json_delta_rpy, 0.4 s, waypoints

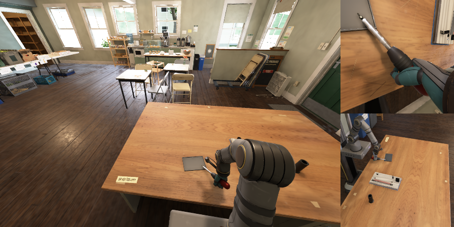R 307 -47 31, -59 36 -72, 30 -73 -61, 0, tips 30 55 85, 17 30 60, 5 29 59. Base. Camera 26 170 732, 80 11 -59, 13 -99 0

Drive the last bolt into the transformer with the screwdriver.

{"arm": {"position": {"x": 6.0, "y": 4.1, "z": -3.3}, "rotation": {"roll": 0.0, "pitch": -0.3, "yaw": 0.0}, "thumb": {"thumb_x": -1.6, "thumb_y": 5.5, "thumb_z": -3.2}, "index": {"index_x": 1.0, "index_y": 7.0, "index_z": -15.0}, "middle": {"middle_x": -1.0, "middle_y": 10.0, "middle_z": -13.0}}, "base": {"forward": 0.0, "left": 0.2, "turn_left": 0.0}}
